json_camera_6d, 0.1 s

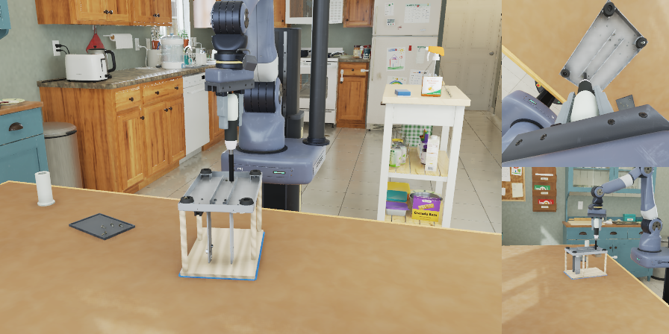R -46 -102 1045, 0 96 29, -66 21 -72, 35. Base. Camera 484, 0 -96 -28
{"arm": {"position": [-0.046, -0.102, 1.045], "rotation": [0.748, 0.194, -0.635, -0.664, 0.212, -0.717], "gripper": 0.035}, "base": [0.000, 0.000, 0.000]}

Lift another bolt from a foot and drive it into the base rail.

{"arm": {"position": [-0.046, -0.099, 1.045], "rotation": [0.749, 0.194, -0.633, -0.663, 0.213, -0.718], "gripper": 0.001}, "base": [0.000, 0.000, 0.000]}
